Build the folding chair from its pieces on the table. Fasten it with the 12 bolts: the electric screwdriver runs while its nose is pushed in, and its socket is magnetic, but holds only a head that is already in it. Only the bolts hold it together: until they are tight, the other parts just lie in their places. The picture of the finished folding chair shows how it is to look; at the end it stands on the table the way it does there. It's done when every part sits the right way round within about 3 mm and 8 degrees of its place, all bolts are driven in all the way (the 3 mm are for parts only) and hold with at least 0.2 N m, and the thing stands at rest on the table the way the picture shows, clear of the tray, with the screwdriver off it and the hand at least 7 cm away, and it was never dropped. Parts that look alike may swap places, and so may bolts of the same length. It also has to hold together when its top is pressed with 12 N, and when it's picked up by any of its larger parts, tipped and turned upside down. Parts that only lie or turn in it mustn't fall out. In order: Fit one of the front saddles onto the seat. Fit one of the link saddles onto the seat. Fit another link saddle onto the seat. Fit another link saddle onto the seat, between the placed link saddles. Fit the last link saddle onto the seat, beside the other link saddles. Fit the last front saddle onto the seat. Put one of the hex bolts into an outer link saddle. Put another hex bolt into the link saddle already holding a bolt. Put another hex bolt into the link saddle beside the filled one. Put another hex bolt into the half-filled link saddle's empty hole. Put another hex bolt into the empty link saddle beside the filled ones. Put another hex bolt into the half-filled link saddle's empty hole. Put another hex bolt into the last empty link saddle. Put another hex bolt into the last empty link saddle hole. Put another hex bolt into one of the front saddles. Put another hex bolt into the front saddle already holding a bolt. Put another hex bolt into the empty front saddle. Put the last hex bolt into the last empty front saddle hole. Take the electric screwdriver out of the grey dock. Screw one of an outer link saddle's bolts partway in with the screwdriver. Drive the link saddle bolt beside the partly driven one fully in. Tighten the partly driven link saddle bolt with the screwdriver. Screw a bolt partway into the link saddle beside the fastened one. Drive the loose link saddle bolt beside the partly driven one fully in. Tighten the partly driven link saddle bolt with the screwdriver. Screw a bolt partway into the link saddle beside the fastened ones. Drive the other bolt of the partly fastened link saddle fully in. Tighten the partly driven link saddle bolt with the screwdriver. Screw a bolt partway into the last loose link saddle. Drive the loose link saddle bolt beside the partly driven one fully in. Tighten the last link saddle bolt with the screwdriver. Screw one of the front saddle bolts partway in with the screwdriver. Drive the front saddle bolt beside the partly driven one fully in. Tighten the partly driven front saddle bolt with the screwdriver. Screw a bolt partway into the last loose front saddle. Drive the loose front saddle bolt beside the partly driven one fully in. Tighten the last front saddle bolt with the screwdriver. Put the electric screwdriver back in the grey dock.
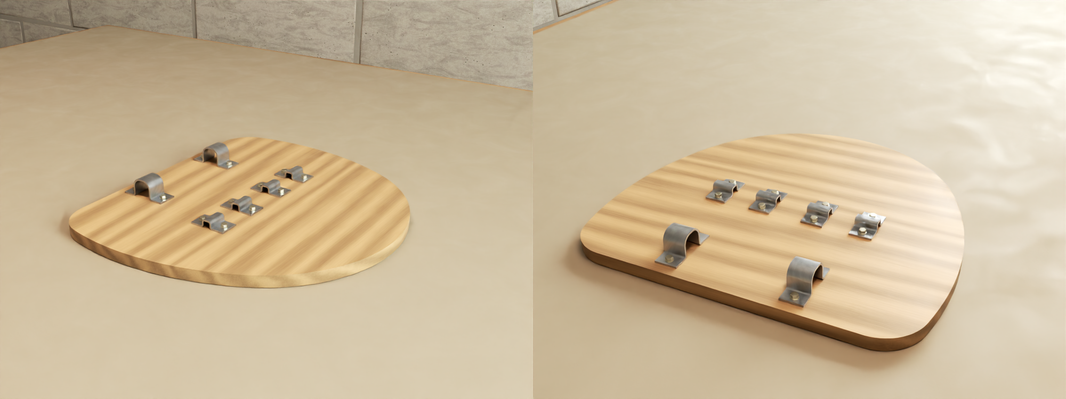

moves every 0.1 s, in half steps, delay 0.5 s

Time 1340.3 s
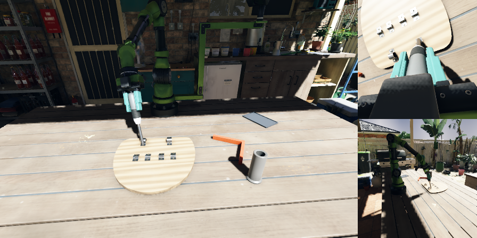C527 R455566395510591460403518516032e475473478

hold
hold
hold
hold
hold
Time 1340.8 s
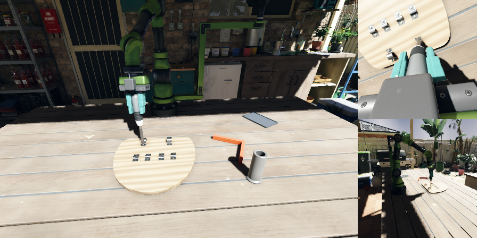C527 R460565387497599484402500518032e475473464

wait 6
R500502500
R500504500
R500508500
R500510500
hold
R500506500
hold
hold
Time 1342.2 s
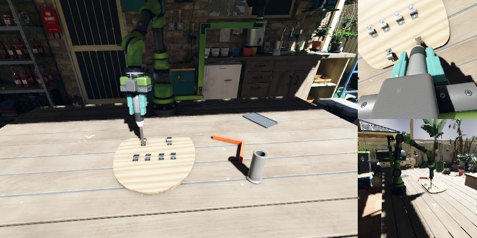C527 R461565386497599485402499518032e475473464

hold
hold
hold
hold
hold
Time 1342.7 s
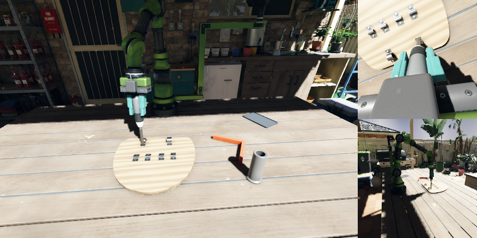C527 R460565386496599485402499518032e475474463

R501502498
R501500498
hold
hold
hold
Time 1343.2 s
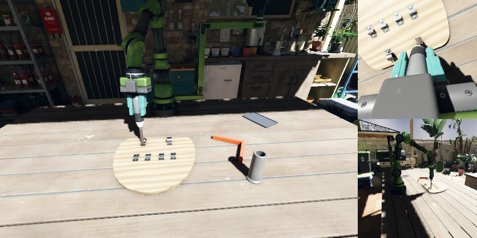C527 R460565386496599485402499518032e475474463

hold
hold
hold
R500504500
R499506502
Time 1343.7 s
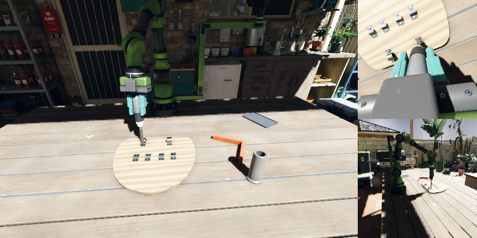C527 R460565386496599485402499518032e475474463

R499510502
hold
hold
hold
hold
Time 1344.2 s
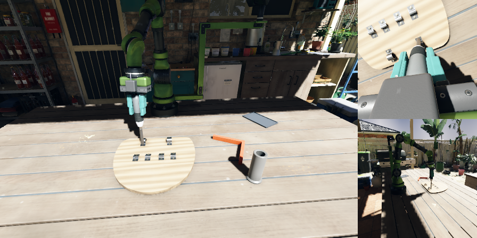C527 R460565386497599485402499518032e475474463

hold
hold
hold
hold
R503504500
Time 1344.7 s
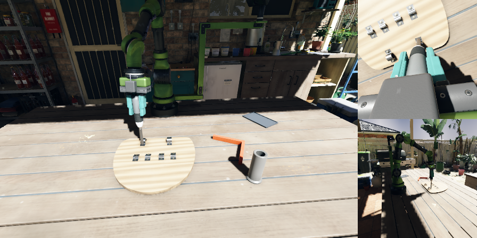C527 R460565386496599485402499518032e475474463

R502502501
R502500501
hold
hold
hold
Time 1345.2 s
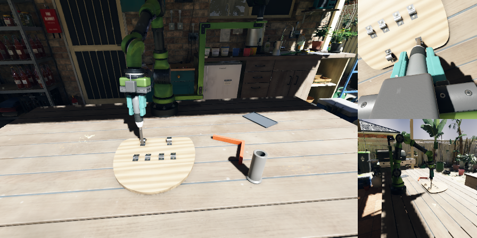C527 R460565386496599485402499518032e475474463

hold
hold
R503502500
R504502498
R504500498
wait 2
R500502500
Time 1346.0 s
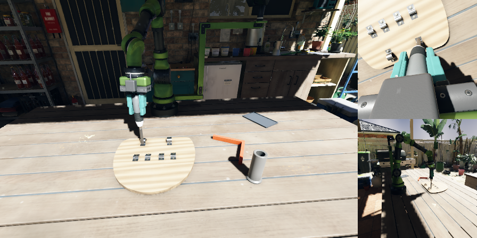C527 R460565386496599485402499518032e475473464

hold
hold
hold
hold
hold
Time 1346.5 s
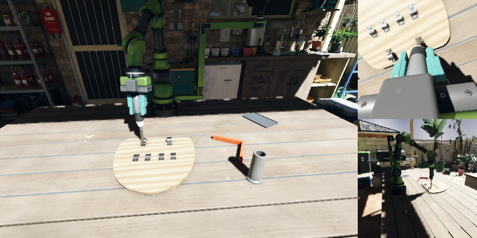C527 R461565386497599485402499518032e475473464

hold
hold
hold
hold
hold
